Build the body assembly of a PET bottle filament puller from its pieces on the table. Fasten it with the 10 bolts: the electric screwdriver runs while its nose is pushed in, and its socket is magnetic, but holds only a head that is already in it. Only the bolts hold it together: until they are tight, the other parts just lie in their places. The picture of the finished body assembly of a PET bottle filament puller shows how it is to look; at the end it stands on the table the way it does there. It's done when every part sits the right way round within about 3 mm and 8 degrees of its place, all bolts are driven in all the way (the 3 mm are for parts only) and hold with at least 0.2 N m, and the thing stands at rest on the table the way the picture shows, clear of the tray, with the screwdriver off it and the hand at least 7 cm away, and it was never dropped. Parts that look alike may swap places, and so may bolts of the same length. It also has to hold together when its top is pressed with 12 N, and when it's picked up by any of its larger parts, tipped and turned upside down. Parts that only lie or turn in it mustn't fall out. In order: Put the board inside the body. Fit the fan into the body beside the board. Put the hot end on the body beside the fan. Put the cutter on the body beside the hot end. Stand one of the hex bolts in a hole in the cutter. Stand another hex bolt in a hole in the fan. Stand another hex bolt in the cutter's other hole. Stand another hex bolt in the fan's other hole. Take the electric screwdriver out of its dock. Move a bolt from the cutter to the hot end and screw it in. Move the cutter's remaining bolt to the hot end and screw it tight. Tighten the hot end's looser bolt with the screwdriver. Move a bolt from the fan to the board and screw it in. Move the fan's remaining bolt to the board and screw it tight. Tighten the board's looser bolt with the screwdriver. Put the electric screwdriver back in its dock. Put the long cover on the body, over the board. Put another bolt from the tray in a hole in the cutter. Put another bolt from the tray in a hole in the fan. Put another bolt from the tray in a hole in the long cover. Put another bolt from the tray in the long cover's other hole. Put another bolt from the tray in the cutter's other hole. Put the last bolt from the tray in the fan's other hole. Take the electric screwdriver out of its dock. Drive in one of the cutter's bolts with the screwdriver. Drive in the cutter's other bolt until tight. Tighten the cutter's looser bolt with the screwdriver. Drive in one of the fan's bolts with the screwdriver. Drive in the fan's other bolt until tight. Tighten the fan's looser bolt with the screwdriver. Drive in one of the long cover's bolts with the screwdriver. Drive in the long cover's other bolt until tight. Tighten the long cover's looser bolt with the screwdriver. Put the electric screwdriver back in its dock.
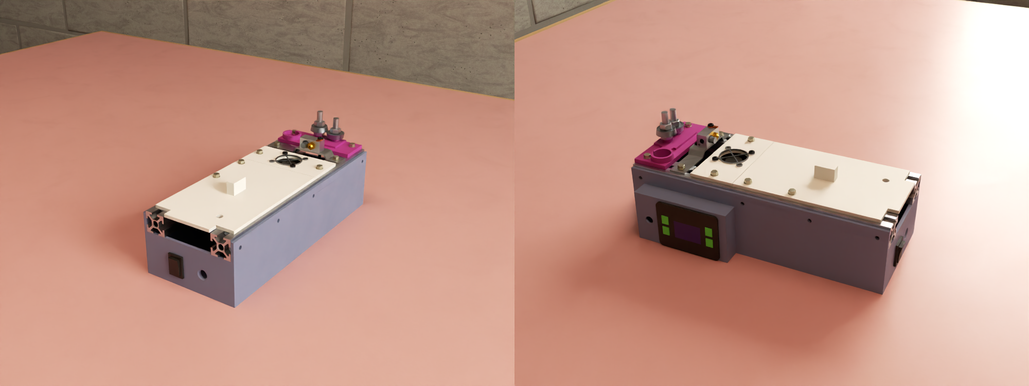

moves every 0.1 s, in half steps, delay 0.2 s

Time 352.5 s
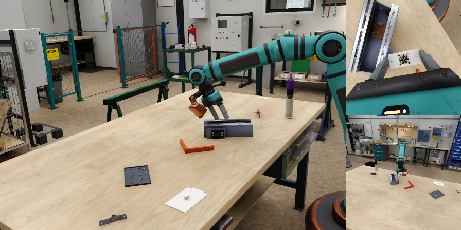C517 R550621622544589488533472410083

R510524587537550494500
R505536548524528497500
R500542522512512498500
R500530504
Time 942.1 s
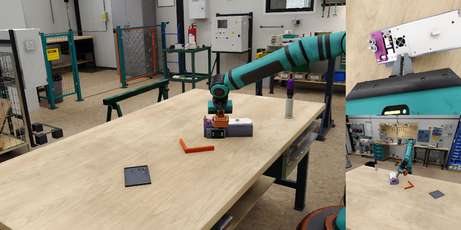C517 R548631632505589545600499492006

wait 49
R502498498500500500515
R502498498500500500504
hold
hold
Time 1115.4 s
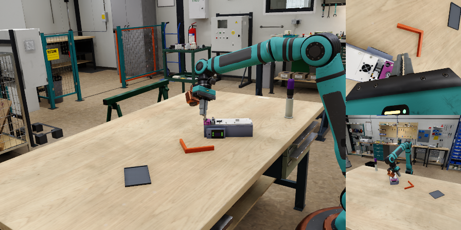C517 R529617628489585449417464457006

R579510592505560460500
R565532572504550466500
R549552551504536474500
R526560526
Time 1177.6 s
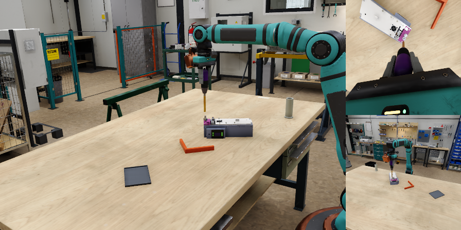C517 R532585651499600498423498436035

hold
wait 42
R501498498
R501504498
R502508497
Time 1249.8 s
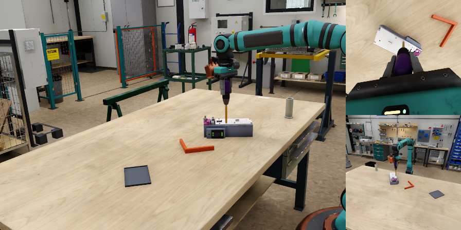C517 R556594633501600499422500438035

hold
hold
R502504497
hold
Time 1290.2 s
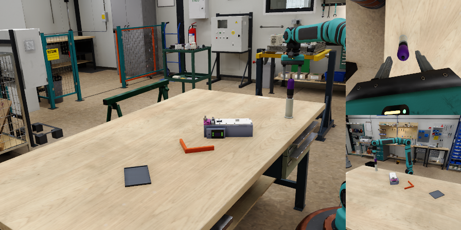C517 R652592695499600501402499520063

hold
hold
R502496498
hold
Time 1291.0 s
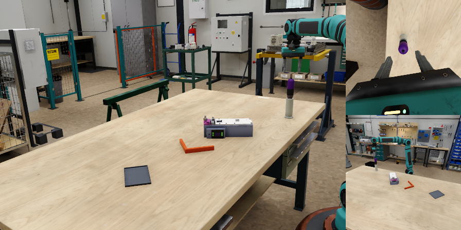C517 R653584695499600501402499520063

hold
hold
hold
hold
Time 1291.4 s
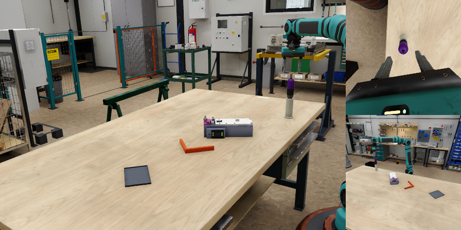C517 R653584695499600501402499520063

done
